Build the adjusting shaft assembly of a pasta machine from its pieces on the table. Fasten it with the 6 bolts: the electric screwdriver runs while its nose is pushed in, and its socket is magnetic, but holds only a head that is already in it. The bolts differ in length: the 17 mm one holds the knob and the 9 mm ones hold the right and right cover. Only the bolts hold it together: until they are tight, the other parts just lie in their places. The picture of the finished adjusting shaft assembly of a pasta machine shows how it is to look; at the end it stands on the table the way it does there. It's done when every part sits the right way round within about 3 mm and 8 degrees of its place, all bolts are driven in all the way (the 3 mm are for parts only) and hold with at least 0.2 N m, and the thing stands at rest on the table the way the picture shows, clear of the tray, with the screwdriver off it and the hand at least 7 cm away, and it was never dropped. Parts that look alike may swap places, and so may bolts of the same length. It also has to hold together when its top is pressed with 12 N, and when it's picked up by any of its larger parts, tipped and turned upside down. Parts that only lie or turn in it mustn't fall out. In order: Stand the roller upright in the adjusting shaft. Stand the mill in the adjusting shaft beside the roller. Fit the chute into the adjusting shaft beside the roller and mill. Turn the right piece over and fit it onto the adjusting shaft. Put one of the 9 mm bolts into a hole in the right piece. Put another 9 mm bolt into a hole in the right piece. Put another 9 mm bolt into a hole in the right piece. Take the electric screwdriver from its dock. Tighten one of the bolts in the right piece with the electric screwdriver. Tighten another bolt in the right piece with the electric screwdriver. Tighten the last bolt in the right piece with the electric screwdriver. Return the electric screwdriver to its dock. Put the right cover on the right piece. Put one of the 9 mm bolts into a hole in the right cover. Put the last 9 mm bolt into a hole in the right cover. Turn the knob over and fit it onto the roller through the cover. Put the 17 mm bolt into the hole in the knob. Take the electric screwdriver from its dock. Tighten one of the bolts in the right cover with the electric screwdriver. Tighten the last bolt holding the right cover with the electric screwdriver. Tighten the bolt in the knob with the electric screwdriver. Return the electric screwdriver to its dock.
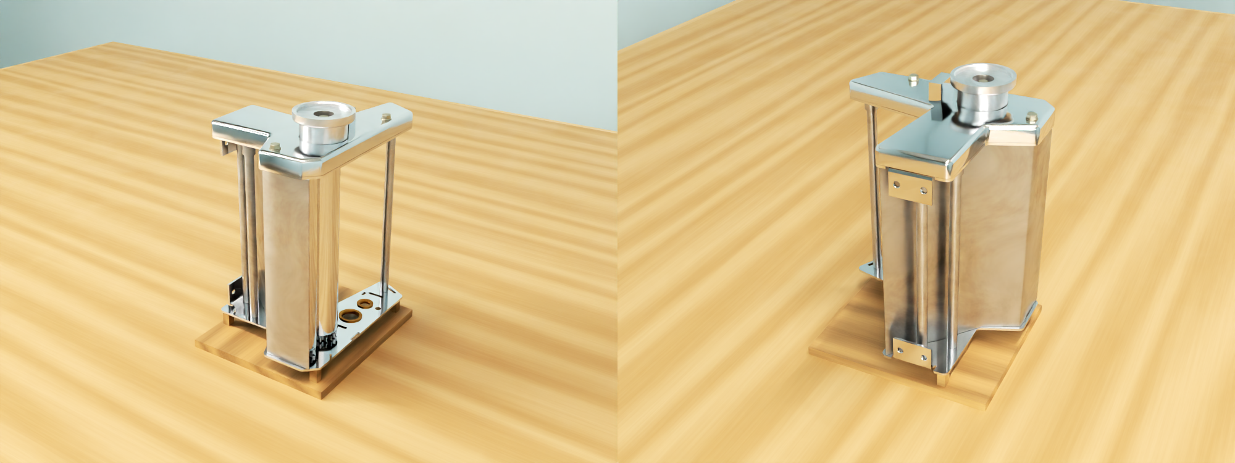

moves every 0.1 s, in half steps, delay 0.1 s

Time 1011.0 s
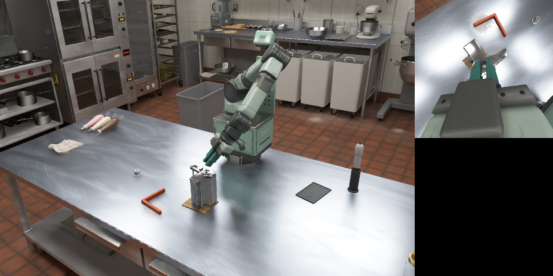C525 R491684578440580497460473587014e567584626

R499500502506480469500
R499502502508480470500
R498502503508480470500
R498500503508480470500
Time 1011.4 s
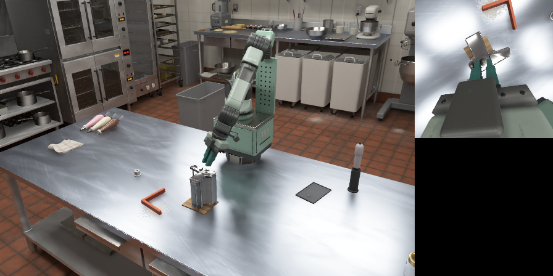C525 R491685579460592495442479579014e547573629

R501500503508480470500
R500500504506480469500
R500504504508482470500
R500508504508484474500
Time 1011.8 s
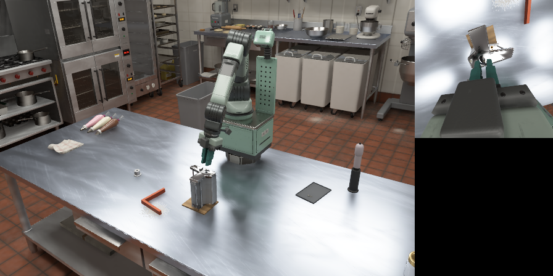C525 R491685579483598496427490568014e528569633

R501514503505488480500
R501516503502492485500
R501518503502496492500
R499516502502498497500
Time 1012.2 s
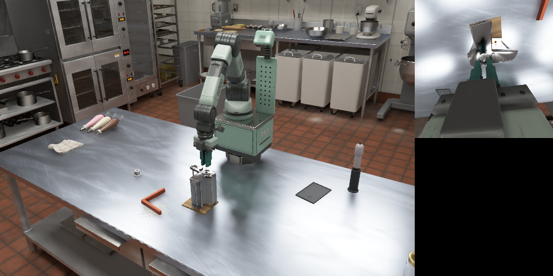C525 R491687580498600499420499560014e518571633

R500510500
hold
R498500499
hold
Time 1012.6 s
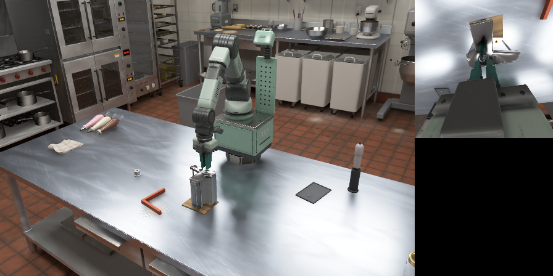C525 R491689580500600500419500559014e516572632

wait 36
R500502500
R500504500
R500506500
R500508500
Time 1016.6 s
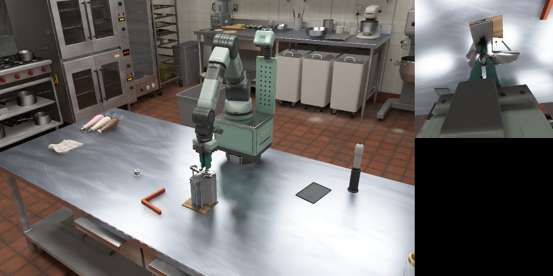C525 R491690580500600500420500559014e516573631

R500510500
R500510500
R500508500
R500504500
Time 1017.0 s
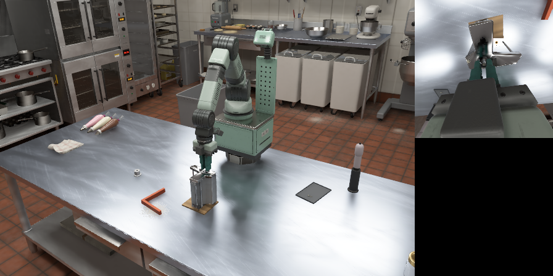C525 R491692580500600500420500559014e516574630

R500502500
hold
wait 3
R500500500500500500486
hold
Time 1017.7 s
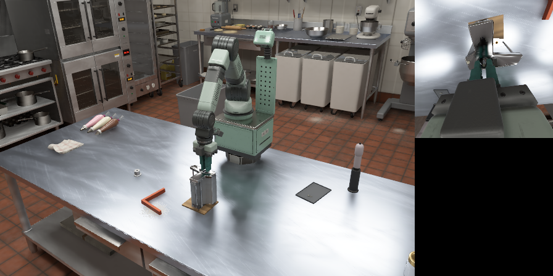C525 R491692580500600500420500559014e516574630

hold
hold
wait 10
R500496500
R500492500
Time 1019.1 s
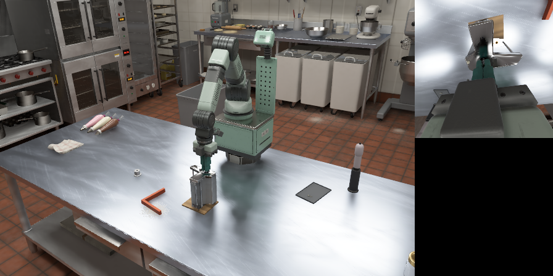C525 R491692580500600500420500559006e516574630

R500488500500496500500
R500488500500488500500
R499488502500476500500
R497490505500458500500
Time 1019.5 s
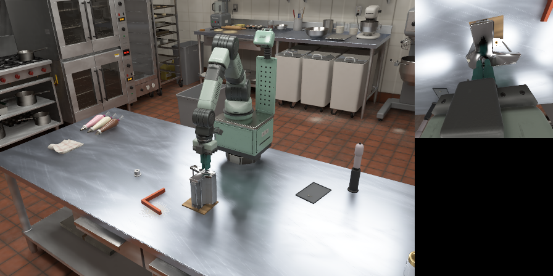C525 R491690580500600500417500556006e516573631

R496494507500440500500
R493496508500428500500
R493498508500420500500
R495500509500418500500
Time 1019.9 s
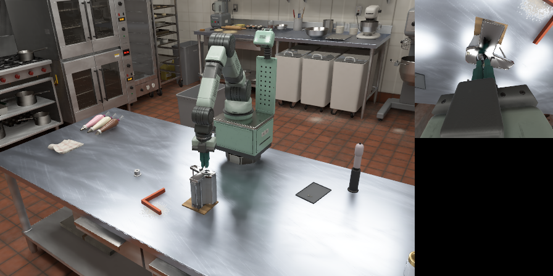C525 R490689582500600500401500517006e512571634

R494500510500416500500
R492500509500418500500
R493500508500416500500
R493500508500416500500
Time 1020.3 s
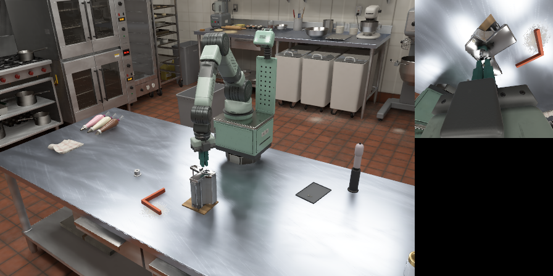C525 R488689584500600500410500456006e505571638

R493500508500416500500
R494502510500416500500
R494500510500418500500
R492500509500418500500
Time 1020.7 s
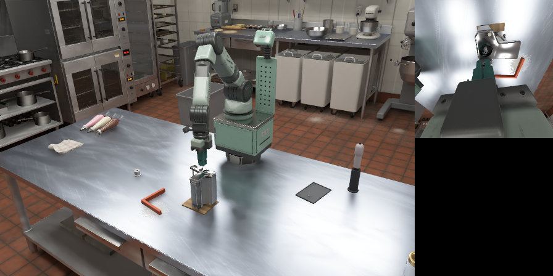C525 R487689585500600500455500411006e499572641

R493500508500418500500
R493500508500416500500
R493500508500416500500
R495500509500418500500
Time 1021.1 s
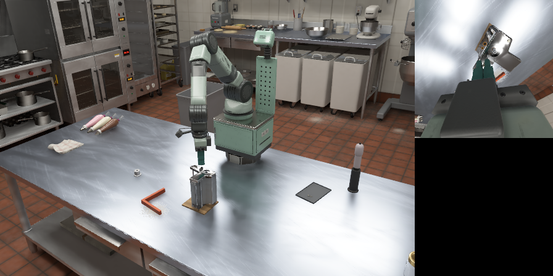C525 R485689587500600500517500401006e492573645

R495500509500416500500
R494500510500416500500
R494500510500418500500e477508517
R493502508500420500500
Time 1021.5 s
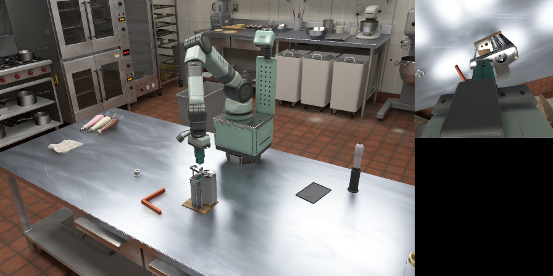C525 R484689589500600500572500431006e486574649

R494504506500428500500
R496506507500440500500
R497508505500458500500
R498508503500476500500e480514507
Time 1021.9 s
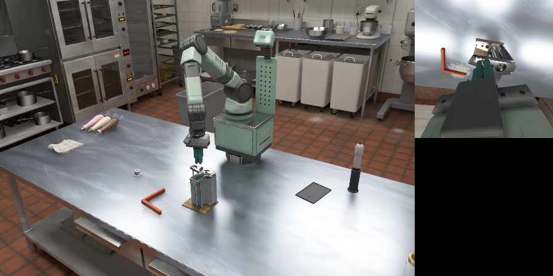C525 R483689591500600500597500477006e481576652

R499508502500488500500
R498506499e487510502
hold
hold
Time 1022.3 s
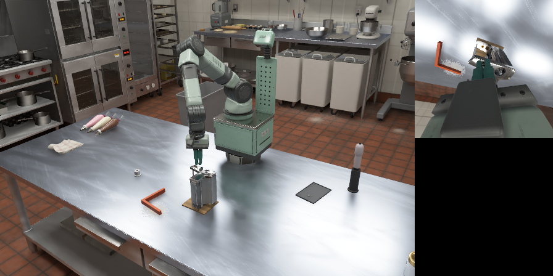C525 R483691591500600500599500489006e477579653

hold
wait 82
R502502501
R500504500
R500504500
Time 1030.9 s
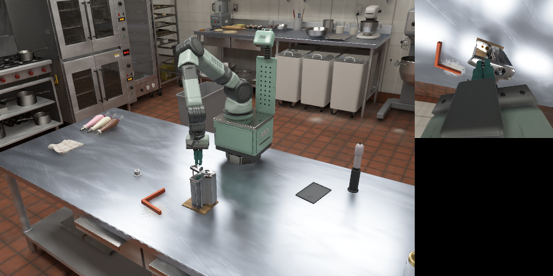C525 R483691591500600500599500489006e477579653

R500504500
R500504500
hold
hold
